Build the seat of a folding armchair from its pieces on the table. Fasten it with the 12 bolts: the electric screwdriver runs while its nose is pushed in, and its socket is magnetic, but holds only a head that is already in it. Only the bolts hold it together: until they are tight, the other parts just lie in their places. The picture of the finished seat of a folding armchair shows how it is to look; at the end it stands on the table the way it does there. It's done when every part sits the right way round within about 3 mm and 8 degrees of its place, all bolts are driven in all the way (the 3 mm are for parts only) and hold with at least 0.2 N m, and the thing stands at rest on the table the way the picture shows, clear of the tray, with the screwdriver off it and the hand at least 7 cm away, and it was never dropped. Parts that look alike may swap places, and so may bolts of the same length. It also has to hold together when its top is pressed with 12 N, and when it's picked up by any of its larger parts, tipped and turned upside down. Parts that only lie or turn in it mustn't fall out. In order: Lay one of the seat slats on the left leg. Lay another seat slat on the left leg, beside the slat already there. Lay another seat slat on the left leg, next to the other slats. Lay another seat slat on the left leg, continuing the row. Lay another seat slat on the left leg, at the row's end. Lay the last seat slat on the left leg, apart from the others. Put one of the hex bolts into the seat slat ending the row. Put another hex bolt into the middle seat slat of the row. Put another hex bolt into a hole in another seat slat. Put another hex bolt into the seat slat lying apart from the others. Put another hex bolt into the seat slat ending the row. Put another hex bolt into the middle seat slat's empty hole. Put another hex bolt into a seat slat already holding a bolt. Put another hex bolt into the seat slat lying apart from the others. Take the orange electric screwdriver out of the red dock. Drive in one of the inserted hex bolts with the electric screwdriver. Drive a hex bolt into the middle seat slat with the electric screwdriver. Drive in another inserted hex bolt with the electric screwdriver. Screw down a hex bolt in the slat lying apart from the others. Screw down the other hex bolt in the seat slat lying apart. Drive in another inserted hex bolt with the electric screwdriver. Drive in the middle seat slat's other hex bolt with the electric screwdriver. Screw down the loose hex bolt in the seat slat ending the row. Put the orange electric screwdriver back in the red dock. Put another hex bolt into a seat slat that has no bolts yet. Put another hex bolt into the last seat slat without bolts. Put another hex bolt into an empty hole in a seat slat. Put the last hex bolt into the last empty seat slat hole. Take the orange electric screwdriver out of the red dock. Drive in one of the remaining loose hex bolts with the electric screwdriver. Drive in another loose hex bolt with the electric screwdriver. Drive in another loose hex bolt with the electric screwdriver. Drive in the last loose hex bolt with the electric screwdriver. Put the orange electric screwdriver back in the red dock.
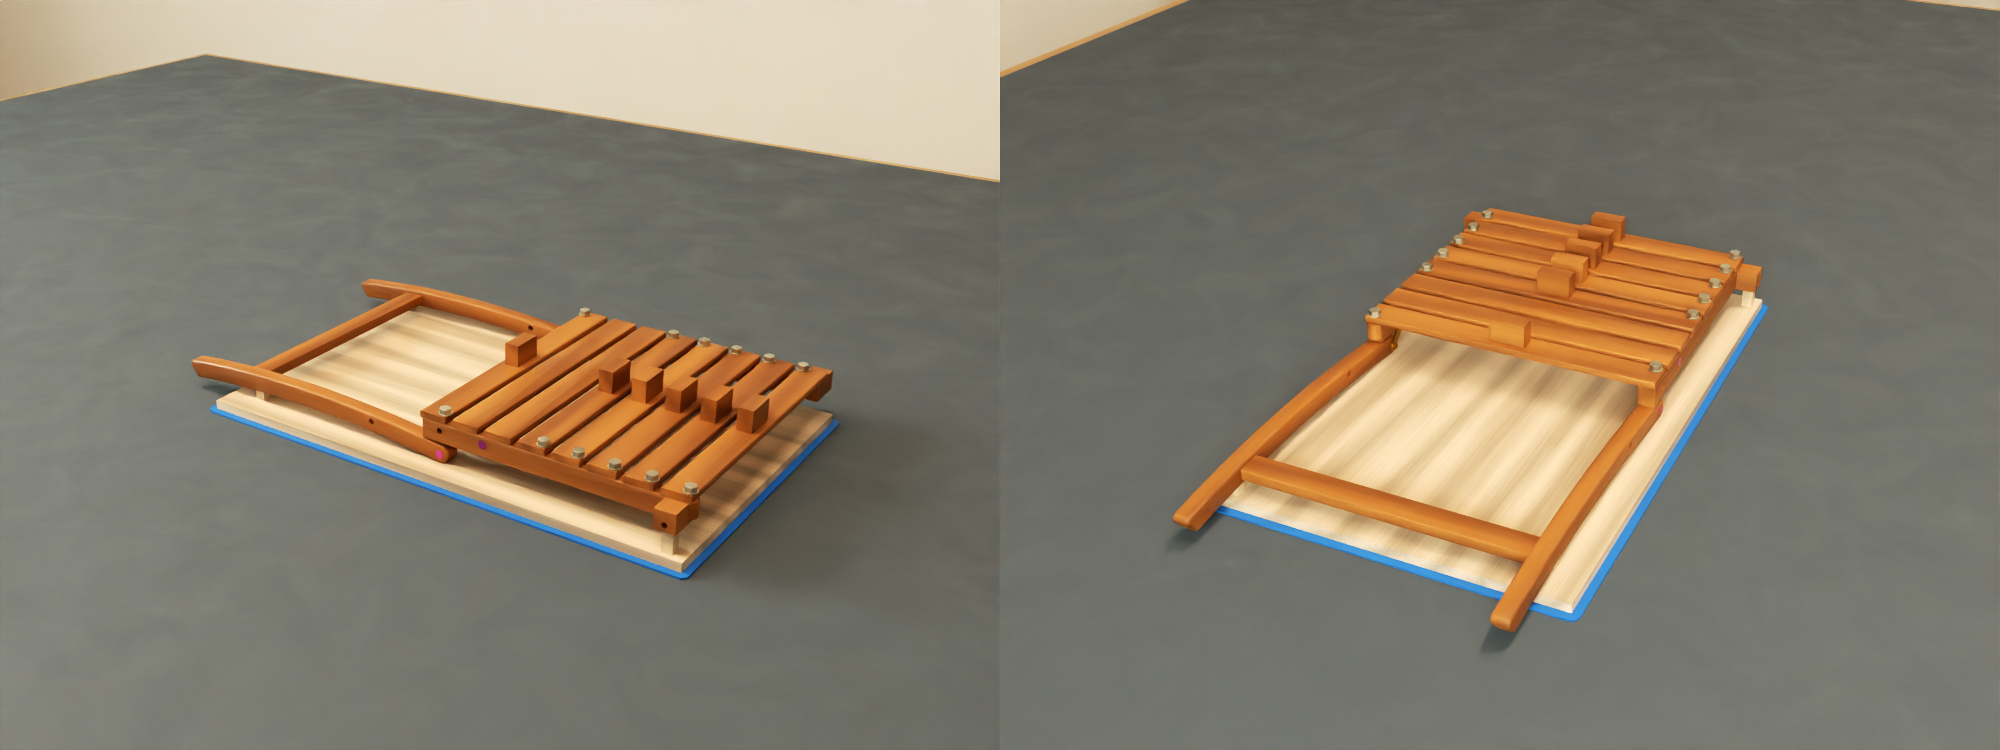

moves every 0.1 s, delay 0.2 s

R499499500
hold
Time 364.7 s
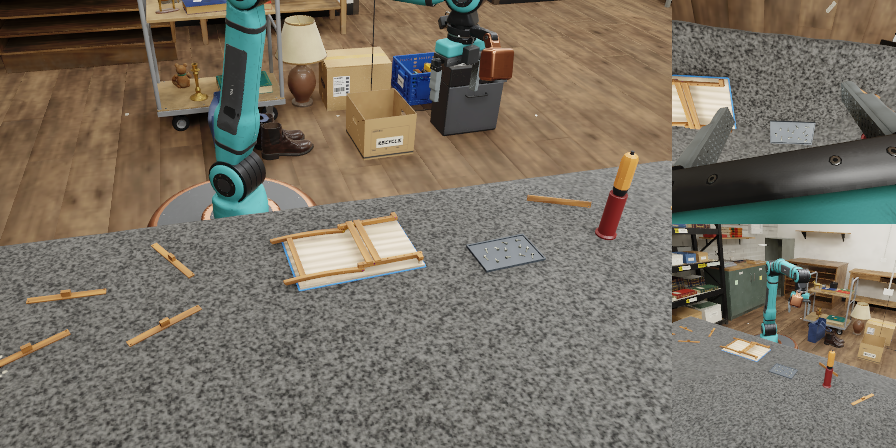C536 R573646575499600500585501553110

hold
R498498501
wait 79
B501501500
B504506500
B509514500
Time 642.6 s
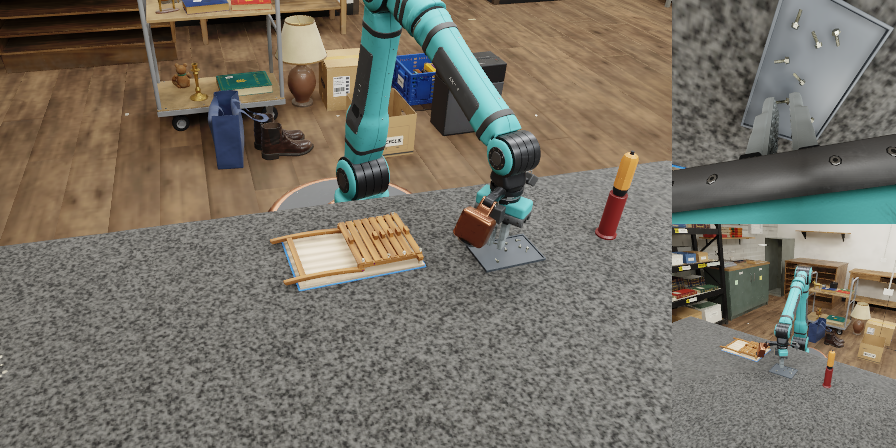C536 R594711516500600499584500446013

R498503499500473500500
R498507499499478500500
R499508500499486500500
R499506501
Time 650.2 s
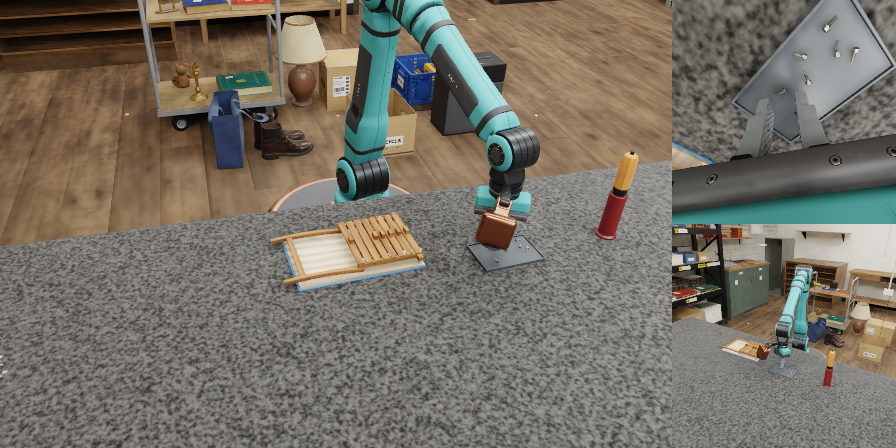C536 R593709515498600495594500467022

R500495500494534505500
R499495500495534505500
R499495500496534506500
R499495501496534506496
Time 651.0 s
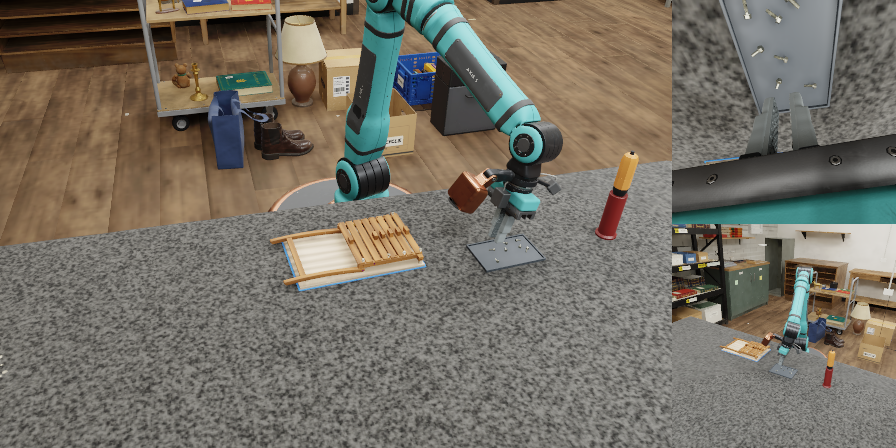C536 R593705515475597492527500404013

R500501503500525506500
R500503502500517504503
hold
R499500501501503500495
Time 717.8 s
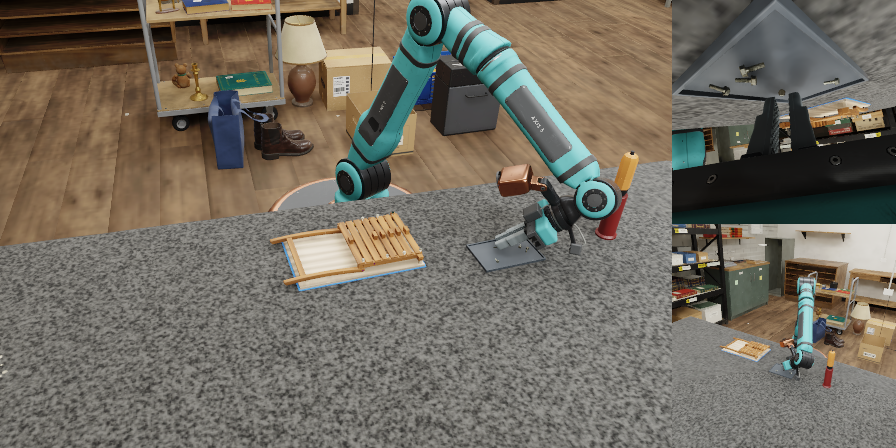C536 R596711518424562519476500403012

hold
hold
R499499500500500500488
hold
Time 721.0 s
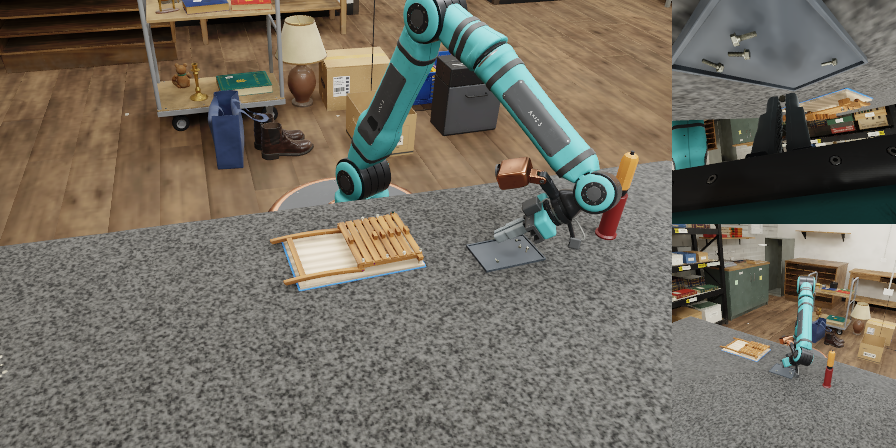C536 R592704520429567521471500404006

R449486512491517480500
R449485512490517480500
R449484511488517481500
R449483510487517482500
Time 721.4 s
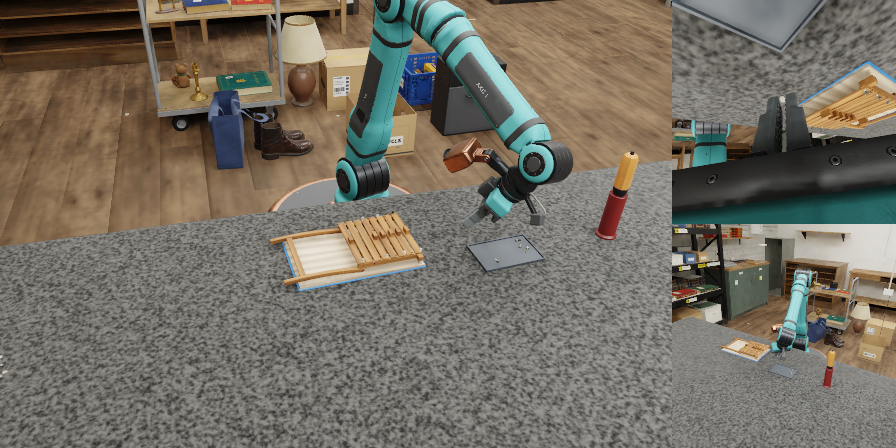C536 R573699524455585526451500413006

R450485509486517483500
R450487511485517483500
R450493512484517484500
R449499512483517485500
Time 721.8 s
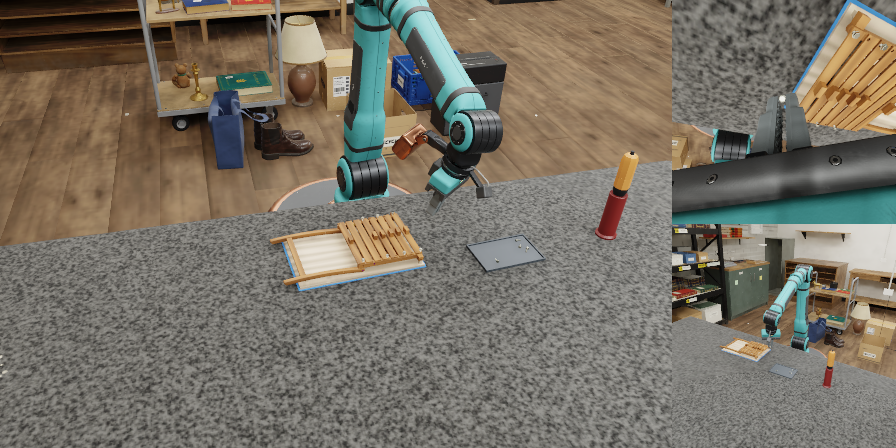C536 R554694528482597517432500427006

R448504510482517486500
R446506508481518487500
R445505508481518488500
R445505508480518489500
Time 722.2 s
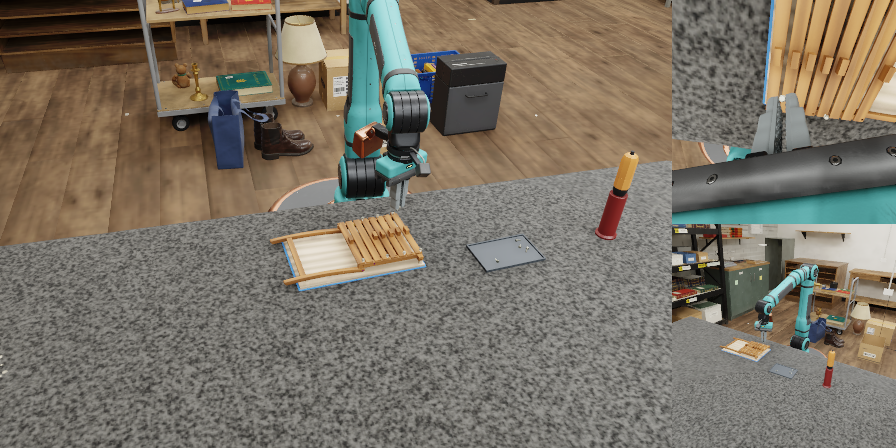C536 R534695532503600496417500444006

R445505508479517491500
R445507508479517492500
R452512507482515495500
R467520505488511497500
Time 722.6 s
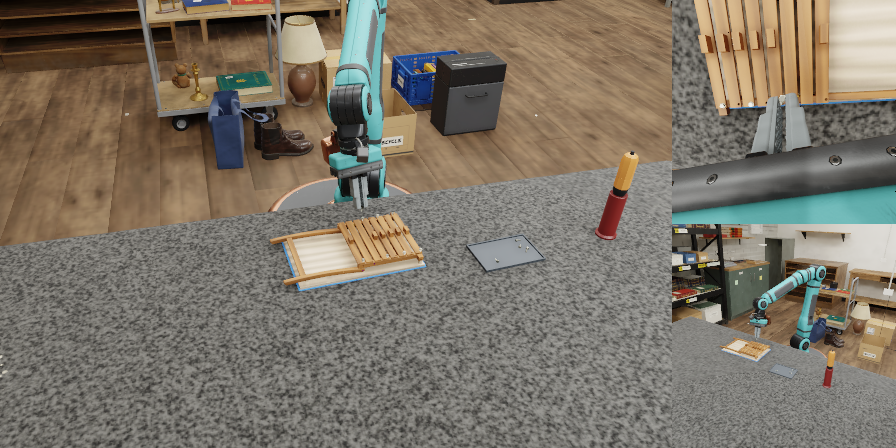C536 R514697535513594468407501463006

R483520503
R494512501498502500500
hold
R500499501
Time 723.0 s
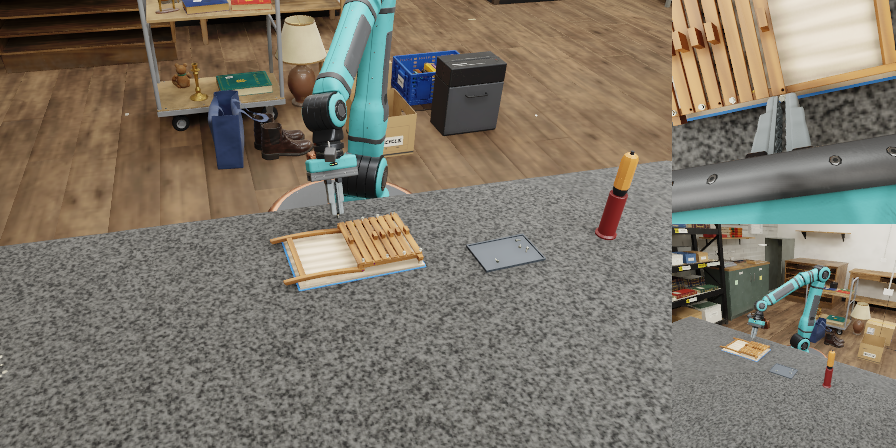C536 R505704536512589457404500473006

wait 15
R501501499
R503503496
R503504494
R502503495
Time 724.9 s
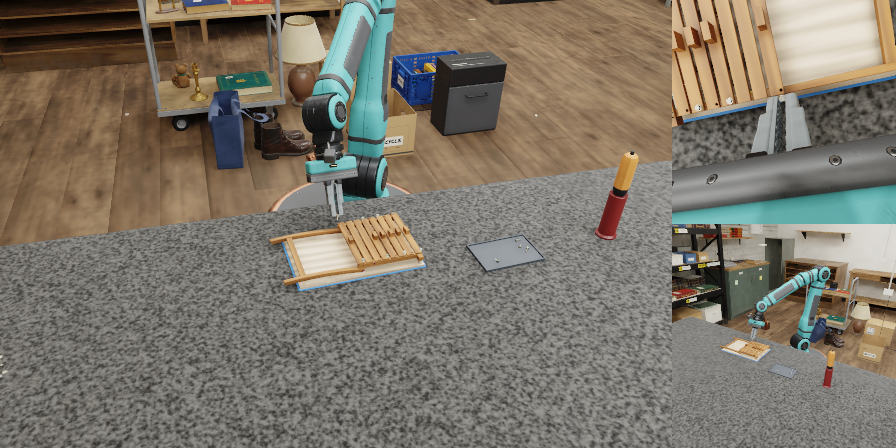C536 R505704536512589456404500473006

R501502498
R501501499
R501501500
R501500501
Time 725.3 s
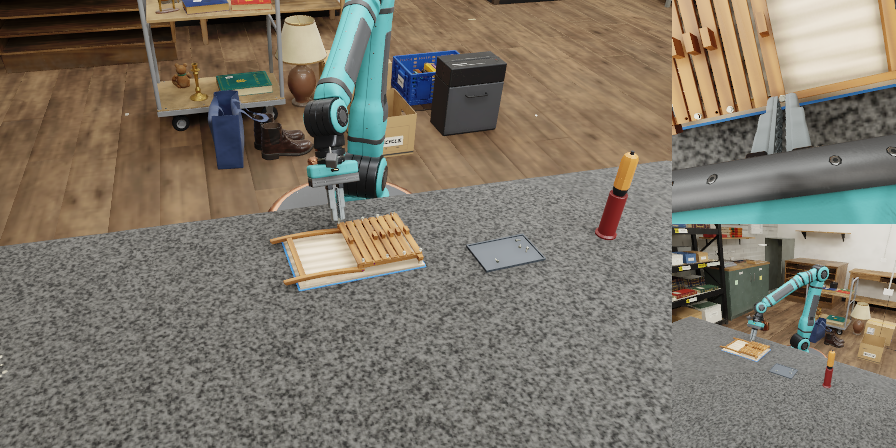C536 R506706534512589456404500473006

R500500503
R498500502
R498500501
R499500499
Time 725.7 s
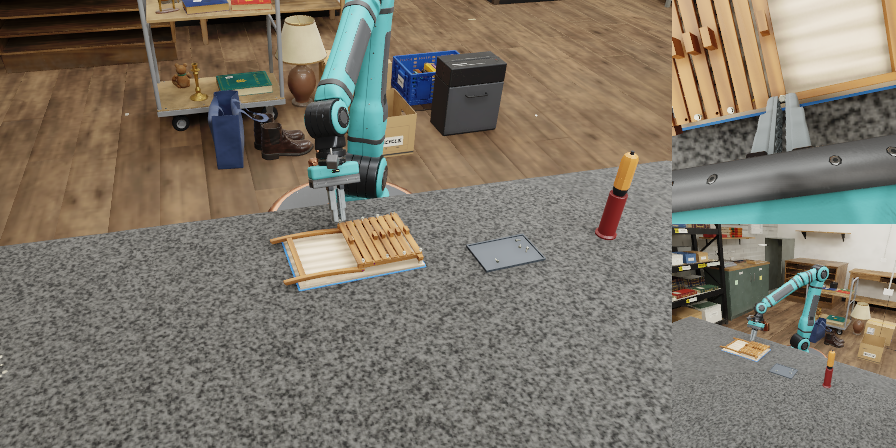C536 R506706534512589456404500473006

R501500500
R501500501
R501500502
R500501501
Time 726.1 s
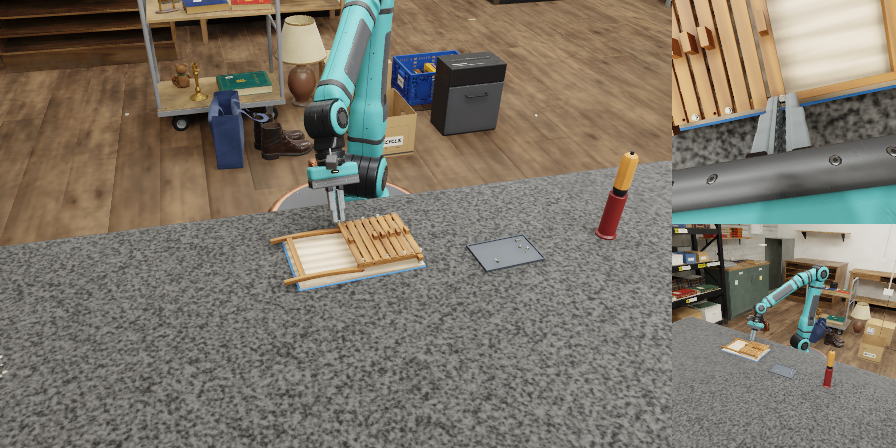C536 R506706533512589456404500473006

hold
R499500501
hold
hold
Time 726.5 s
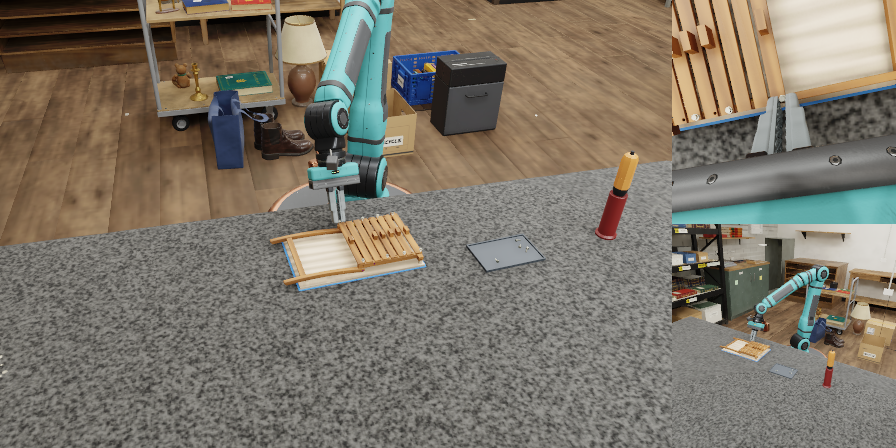C536 R506707534512589456404500473006

hold
hold
hold
hold
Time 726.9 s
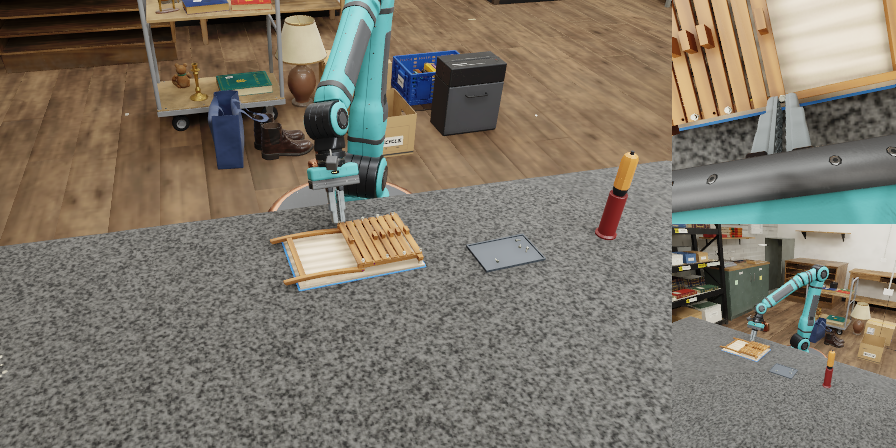C536 R506707534512589456404500473006

hold
R500500501
R499500501
hold
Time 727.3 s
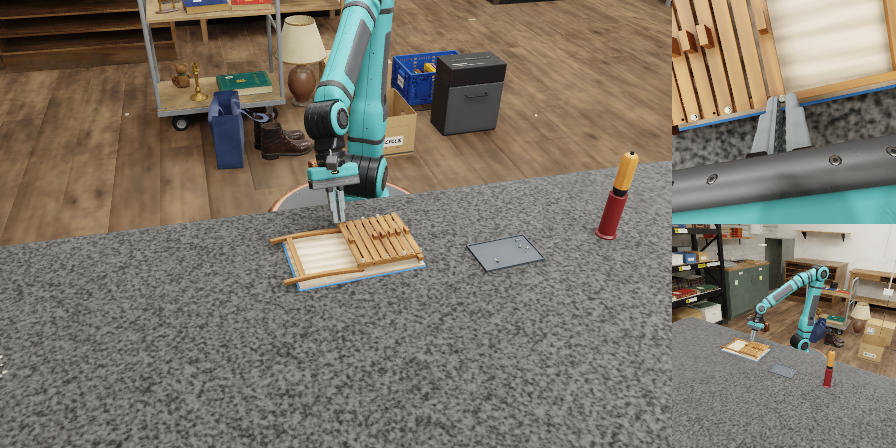C536 R506707534512589456404500473006

R499500500
R500500500
hold
R501500501
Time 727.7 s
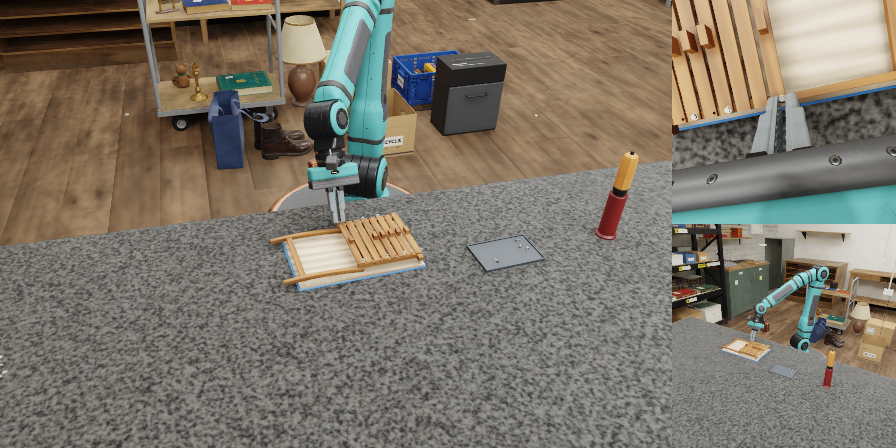C536 R506707534512589456404500473006

R500500502
hold
hold
R500501501
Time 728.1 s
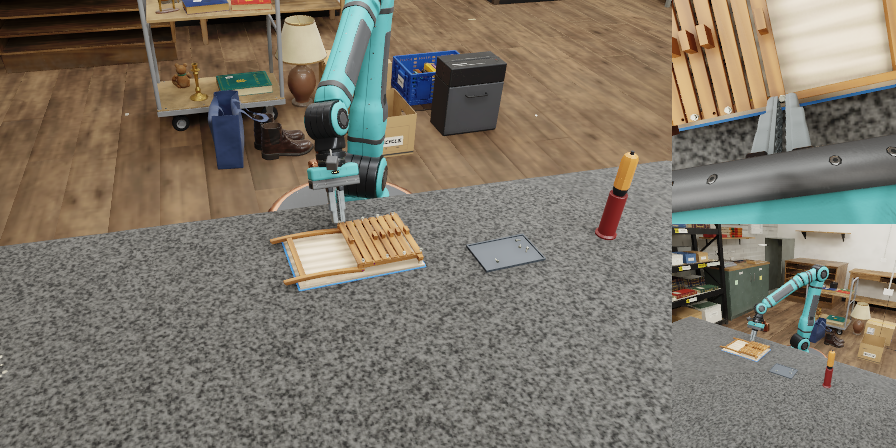C536 R506707534512589456404499473006

hold
hold
hold
hold
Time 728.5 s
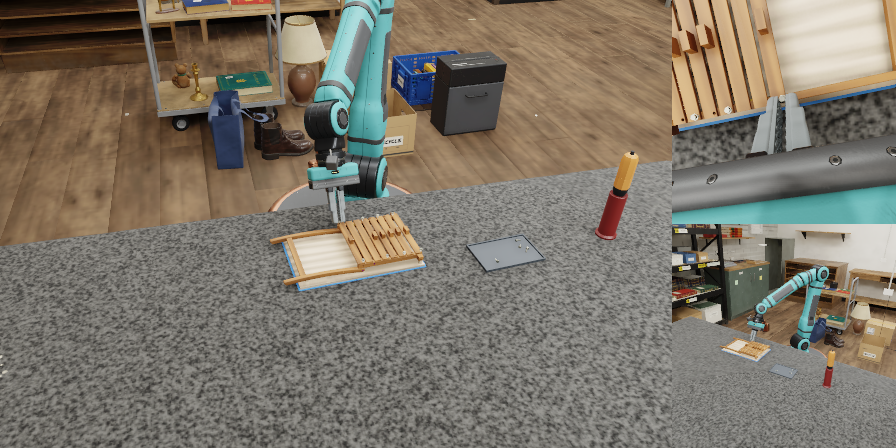C536 R506707534512589456404499473006

hold
hold
hold
hold
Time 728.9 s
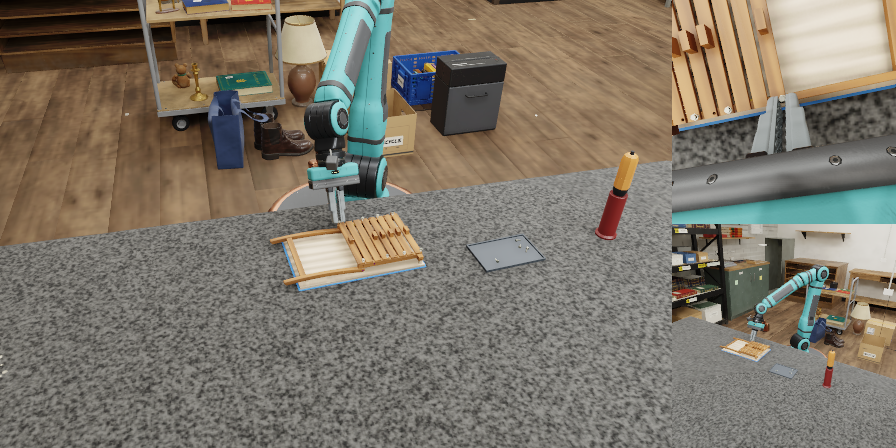C536 R506707534512589456404499473006

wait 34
R500500501
hold
R500498501501500500514
R500498501500500500505
hold
hold
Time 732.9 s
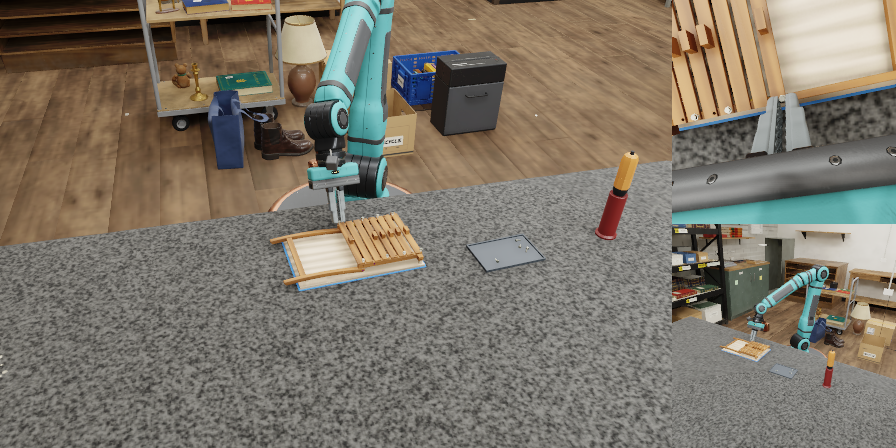C536 R506707534512589457404500473011

hold
R500498501
R500495503
R503483505501498500500
R508471508501494500506
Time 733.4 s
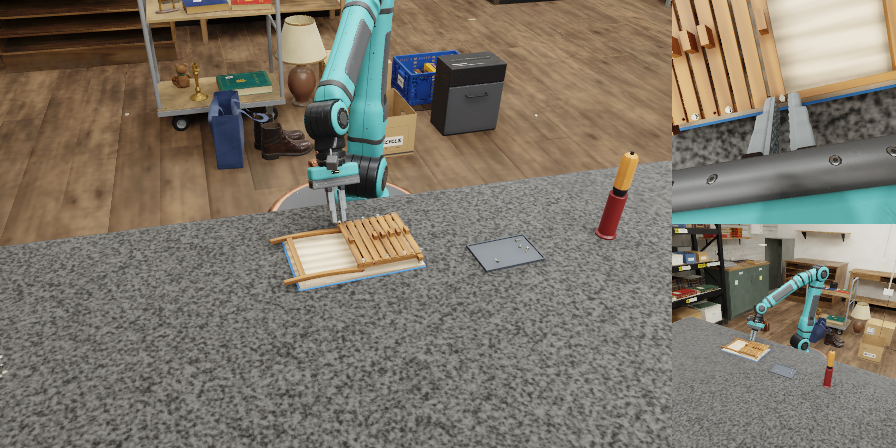C536 R506707534512589456404500473011

R524462507502486501500
R539460505503478501511
R550462501504472502500
R554464501504470502505
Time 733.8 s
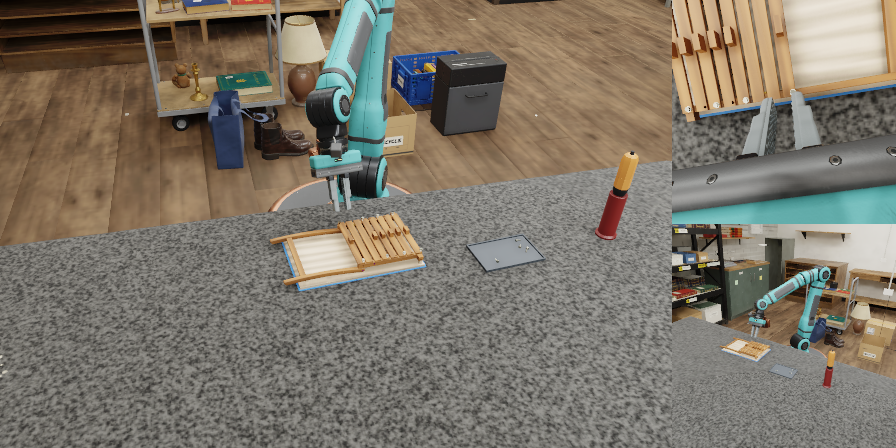C536 R512696536516590460407499462023

R556465502503469502500
R557466503503469502506
R556467503503469502500
R555467502503470503506
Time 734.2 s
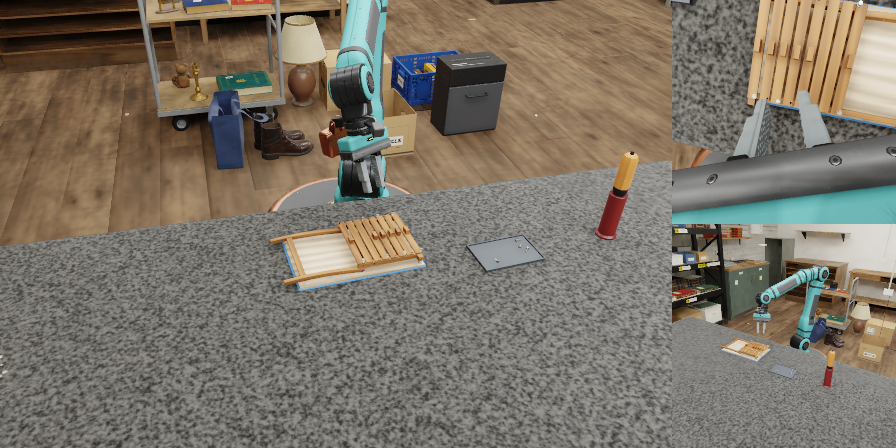C536 R529684536525592471425499434028

R555466501502470503500
R554465502501469503505
R553464501501469503500
R552464501501469503506
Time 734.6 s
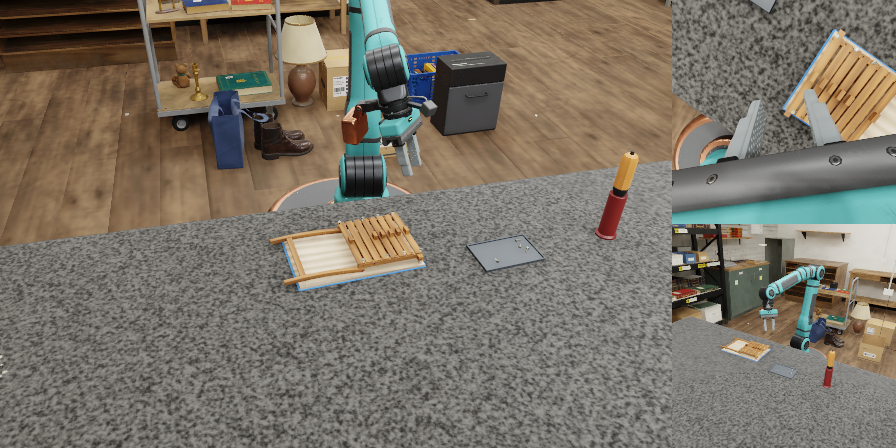C536 R552670536529595486460499408045

R553463501501470504500
R554464502501469504504
R556468502500468504500
R558474502499467503500
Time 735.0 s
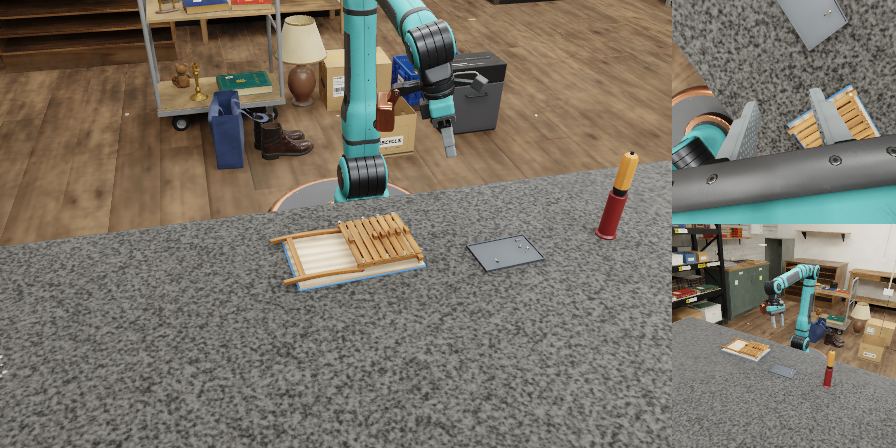C536 R572657536526597499498499400055

R560484502499466504500
R561493501498465504500
R562500500498464504500
R562504500497464503500
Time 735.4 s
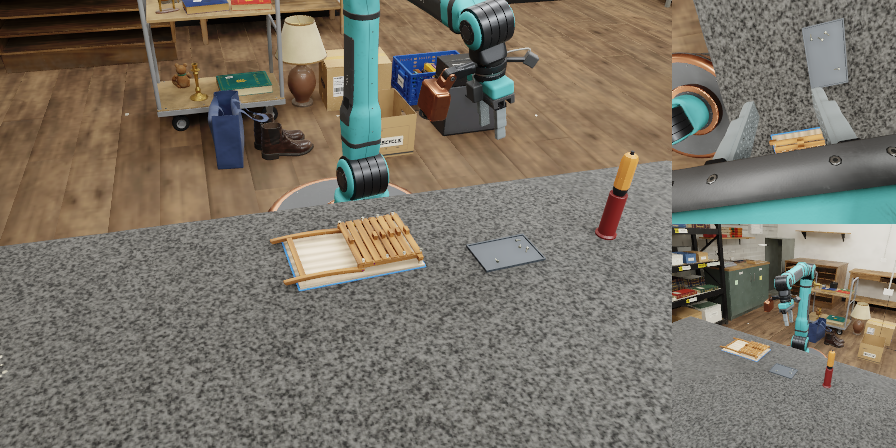C536 R593649536518598508541500409055

R561504500496464503500
R560503499496465503500
R561502497496465502500
R562502497495465502500
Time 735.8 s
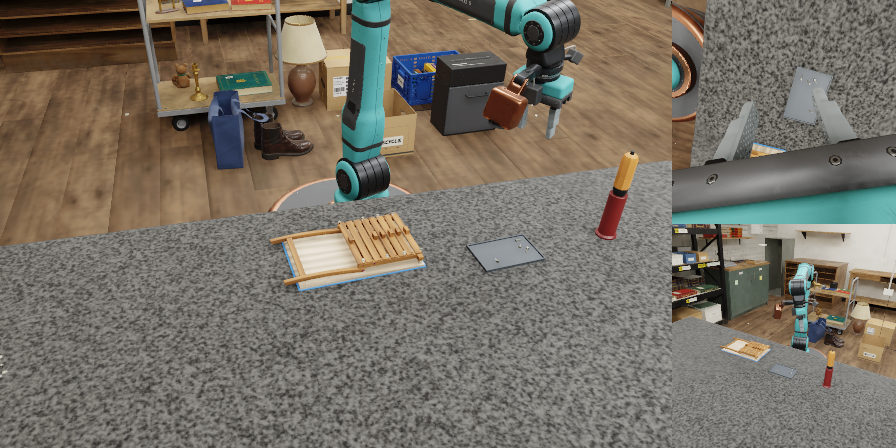C536 R616650536508599510578500437055

R563503498495464501500
R563503499495464500500
R563504498495465500500
R560504498494466499500
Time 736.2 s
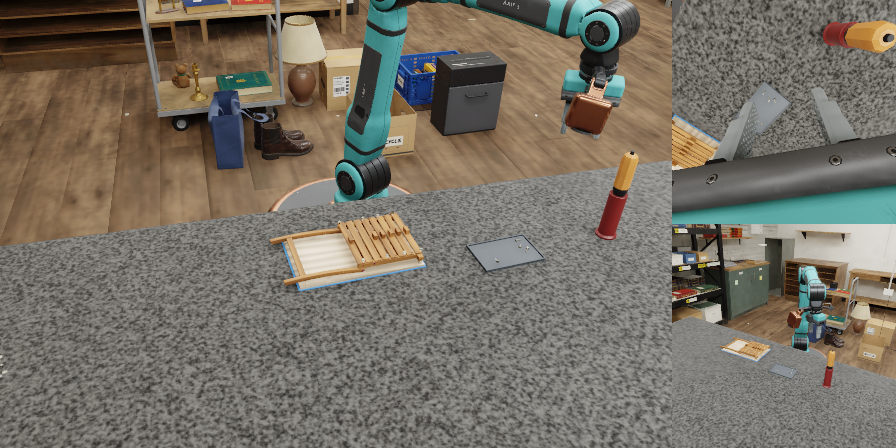C536 R637651534501600507596501473055

R551507498495471499500
R538508499497478498500
R521507499498488499500
hold
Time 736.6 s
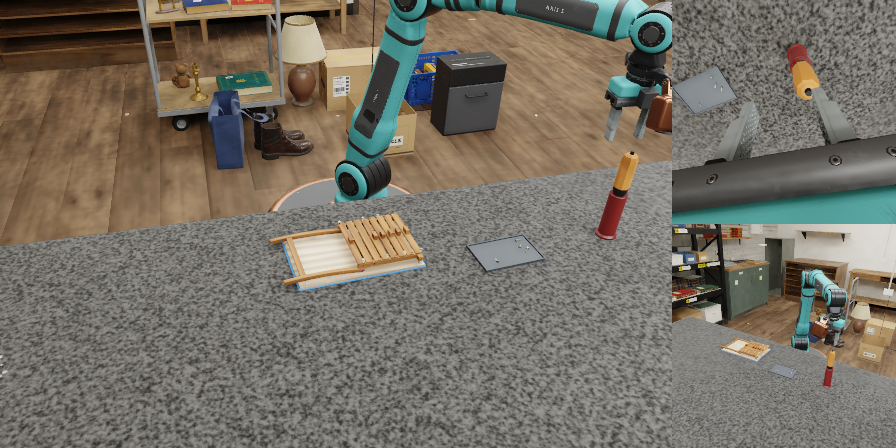C536 R661653533499600500598501521055

R499500500500500499500
hold
hold
hold
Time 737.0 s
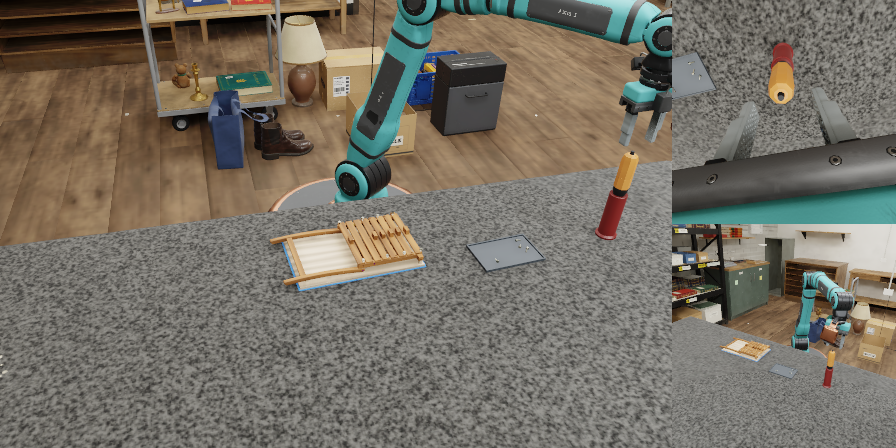C536 R665655533500600499596500527055

R499498500
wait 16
R498504500500506500500
R498511499500515500497
R498520498500519500507
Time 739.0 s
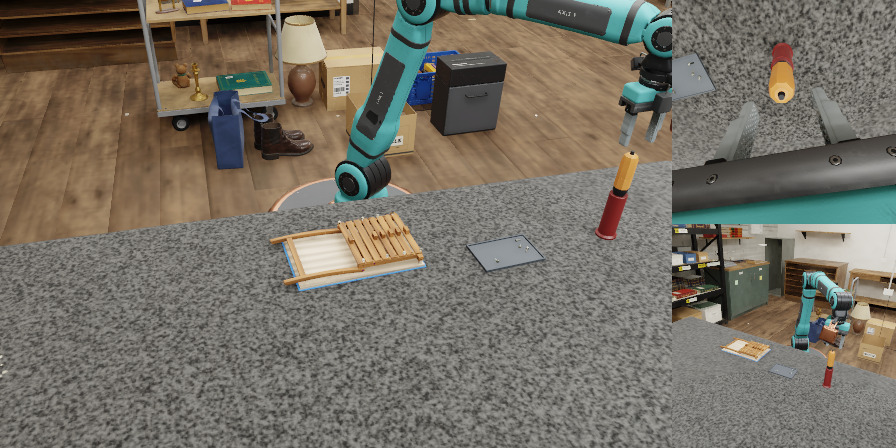C536 R665655533500600500596500527055

R498527498500518500496
R498534500500512500500
R498537501
R498536501
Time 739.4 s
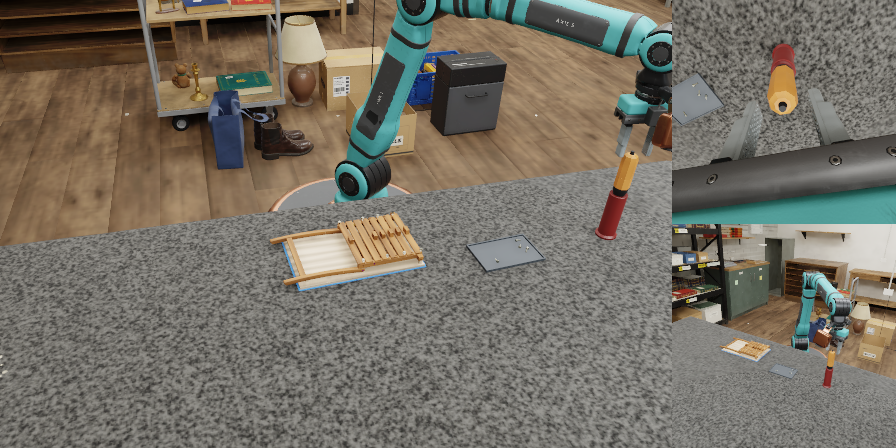C536 R665663532500600500600500505048

R498531500
R498521500
R498510500500500499460
R499502500500500499460
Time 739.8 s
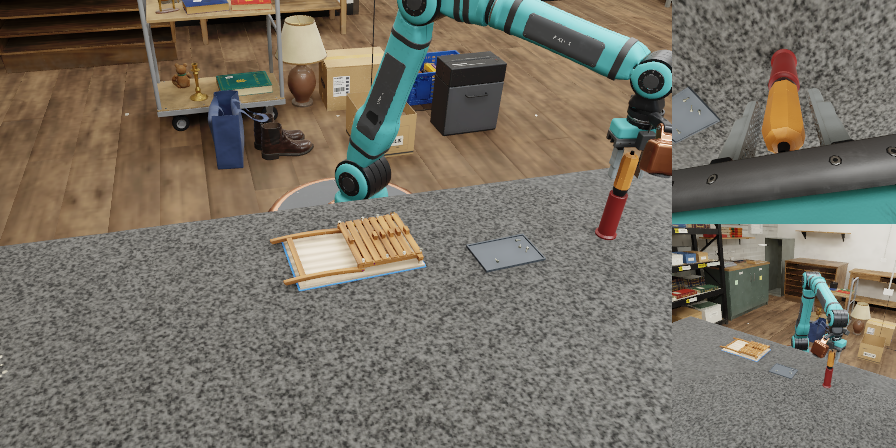C536 R664678532500600500600500502048

R499498500500500500460
R499498500500500500490
R499498500500500500490
R499498500500500500490
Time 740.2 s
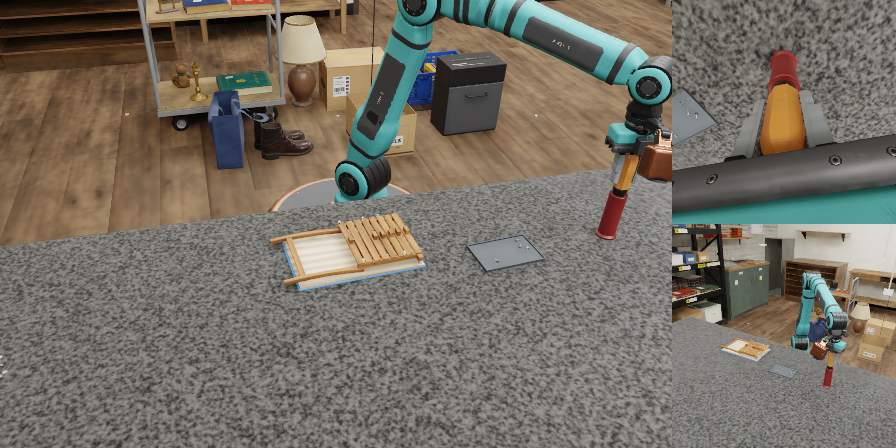C536 R664679532500600500600500502031

hold
hold
R499498501499500499500
hold
hold
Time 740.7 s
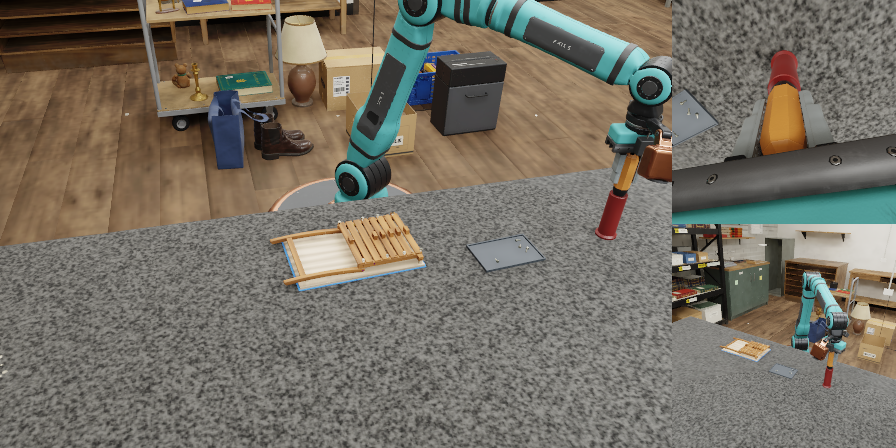C536 R664679532500600500600500502031

R499498500
hold
hold
hold
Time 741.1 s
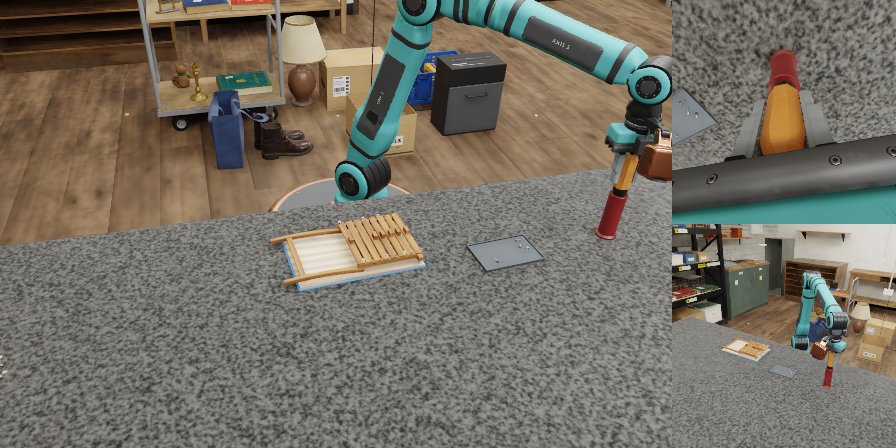C536 R664679533500600499600500502031

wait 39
R499489500
R499476501
R499462501
R499454501
R499451500
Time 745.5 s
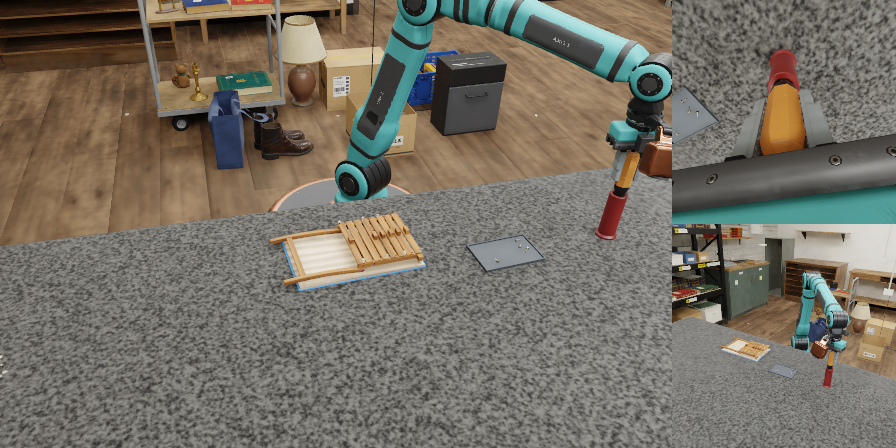C536 R664675532500600499600500502031

R498451499
R498451499
R498451499
R491460498500499500500
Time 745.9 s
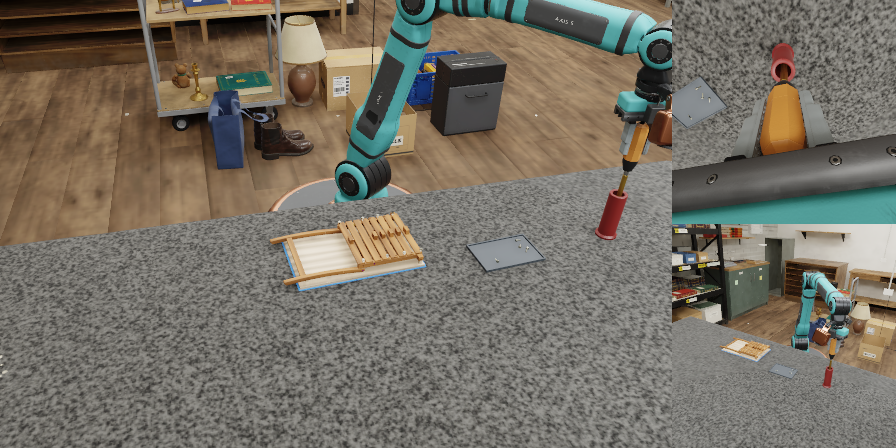C536 R664656532500600499600500502031

R480473496
R463489492500498500500
R449500488500497500500
R440507485500496500500
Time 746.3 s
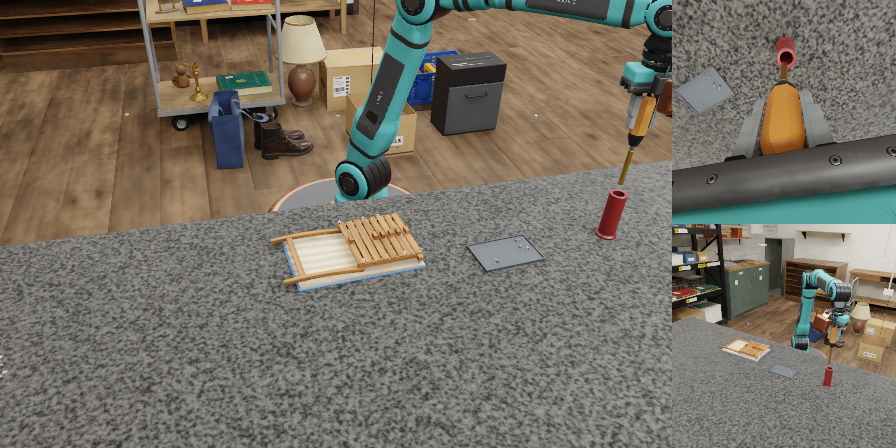C536 R660643531500600499600500503031

R439510485500496500500
R440511485499496500500
R440512485499496501500
R440511484499496501500
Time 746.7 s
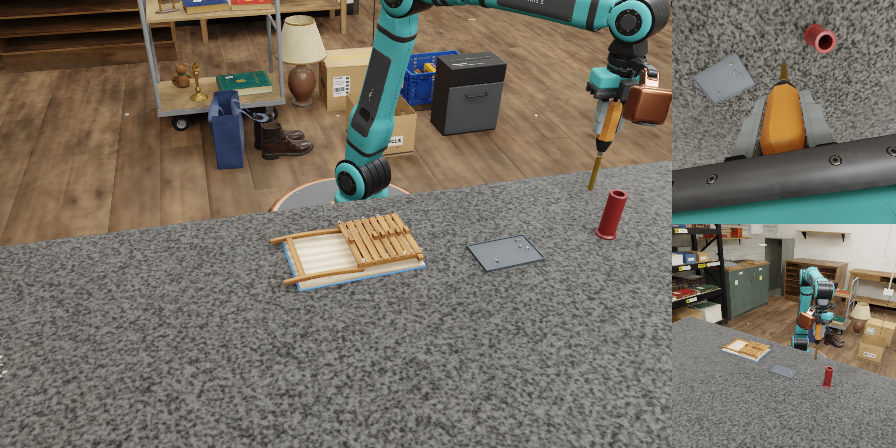C536 R639647526501600500600499508031

R441510485500496501500
R440510485500496500500
R438511486499496500500
R437512486499496501500
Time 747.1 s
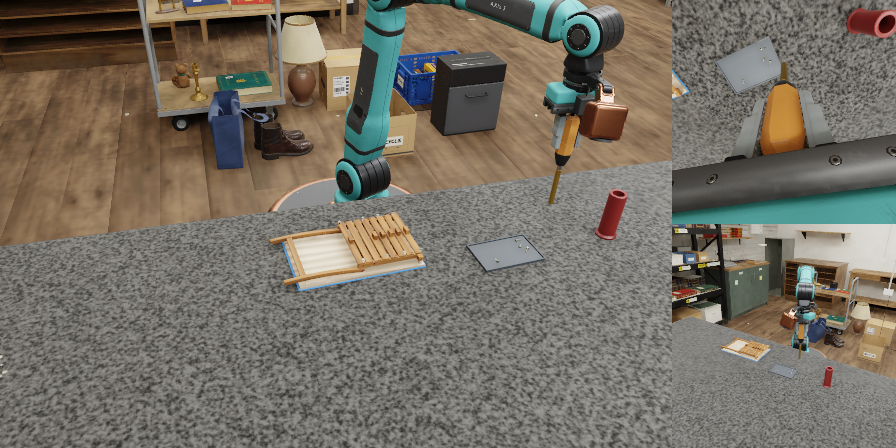C536 R616652520500600500599500513031

R438512485499496501500
R439512484500496501500
R440510484500496501500
R439509484499496501500
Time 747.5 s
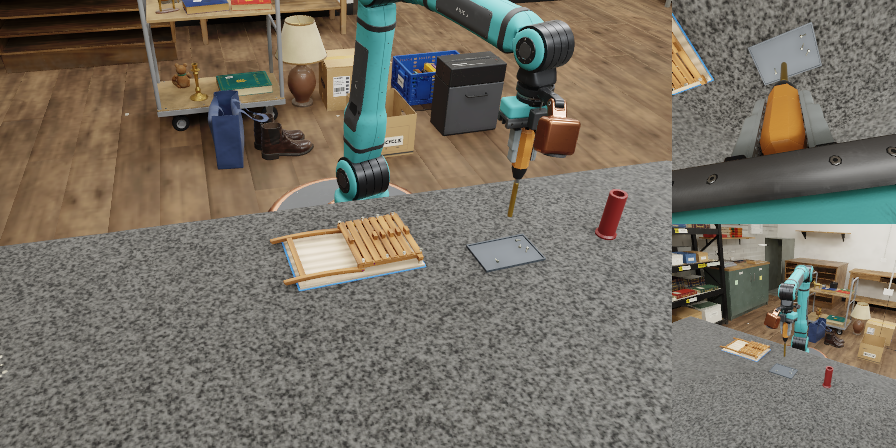C536 R593657515501600500598499518031

R439509484499497501500
R438511484499497501500
R439513484500496501500
R448515486
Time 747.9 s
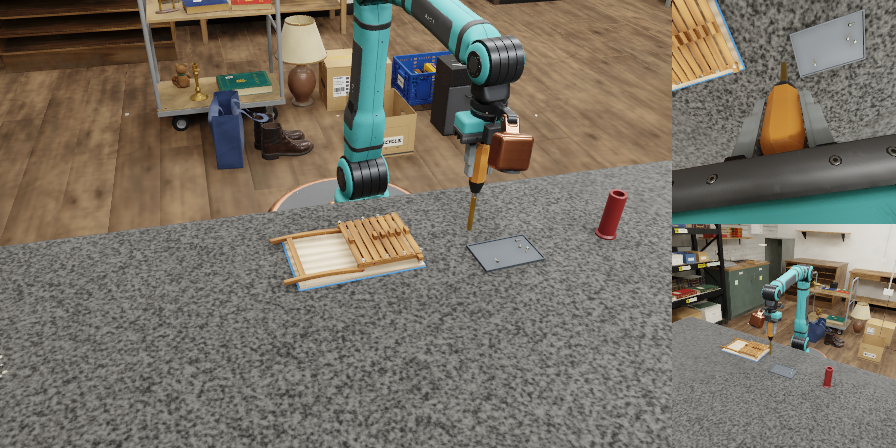C536 R573661509501600500597500523031

R462517490500497500500
R479514495
R491506498
R498500500499500501500
